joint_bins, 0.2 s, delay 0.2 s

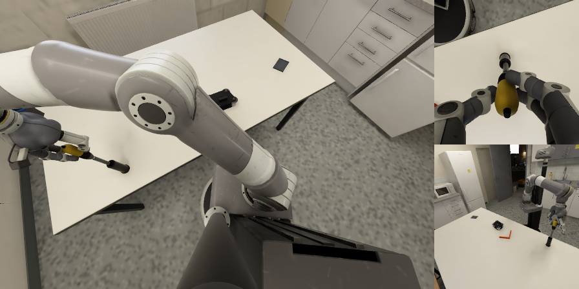R joints -67 39 32 63 -50 98 -40, 126 662 289, 1 3 -100, -26 96 3, 21, tips 0 -24 175, 30 6 177, 0 20 177, -30 94 177. Torso joints 674. Base. Head 5 68. Camera -3 162 757, 37 3 -93, 9 -100 0

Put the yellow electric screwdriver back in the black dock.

128 130 128 131 129 124 131 10 128 128 128 128 128 128 128 128 128 128 128 128 128 128 128 128 128 128
